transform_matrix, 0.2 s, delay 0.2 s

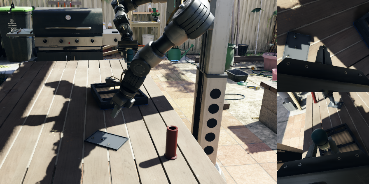R 352 25 210, -11 76 -64, 99 14 0, 36. L 432 429 71, 39 -28 -88, -52 -85 3, 2. Base. Camera 407 1458 543, -7 -94 -34, -100 7 2
right matrix: -0.086 0.991 -0.106 0.352 0.637 0.136 0.759 0.025 0.766 -0.002 -0.642 0.210; gripper: 0.036
left matrix: 0.755 -0.525 0.393 0.432 -0.447 -0.851 -0.278 0.429 0.480 0.034 -0.877 0.071; gripper: 0.002
base: 0.000 0.000 0.000

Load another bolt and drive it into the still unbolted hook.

right matrix: -0.088 0.991 -0.104 0.353 0.638 0.136 0.758 0.025 0.765 0.001 -0.644 0.206; gripper: 0.026
left matrix: 0.509 -0.564 0.651 0.390 -0.315 -0.825 -0.468 0.337 0.801 0.033 -0.598 0.090; gripper: 0.005
